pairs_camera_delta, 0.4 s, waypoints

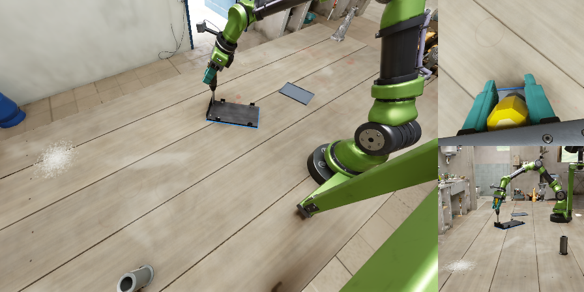R -43 -266 599, -48 41 78, 12 -85 52, 36. Camera 531, 0 -52 -85

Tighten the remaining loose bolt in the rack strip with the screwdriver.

position x=+0 y=+4 z=+6 rotation rx=+0.1 ry=+0.0 rz=-0.1 grip=-10
